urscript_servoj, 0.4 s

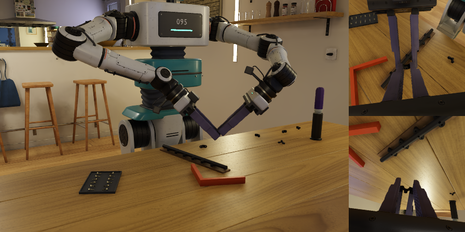R joints 72 49 -108 121 -154 35 -127, 441 -52 101, 45 54 -71, -77 64 0, 29. L joints 74 11 -95 52 -51 78 -95, 455 -34 115, -46 -53 -71, -80 59 7, 16. Torso joints 403. Base. Camera 1261 -707 379, -84 51 -20, 52 86 0
servoj([1.2608, 0.8565, -1.8932, 2.1165, -2.6944, 0.6044, -2.2184]) # right
rq_move(198) # right
servoj([1.3000, 0.1971, -1.6591, 0.9023, -0.8940, 1.3564, -1.6511]) # left
rq_move(223) # left
set_torso([0.403])
set_base([0.000, 0.000, 0.0000])

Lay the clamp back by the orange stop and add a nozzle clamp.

servoj([1.2588, 0.8564, -1.8924, 2.1180, -2.6998, 0.6073, -2.2179]) # right
rq_move(254) # right
rq_move(255) # left
set_base([0.000, 0.000, -0.0001])
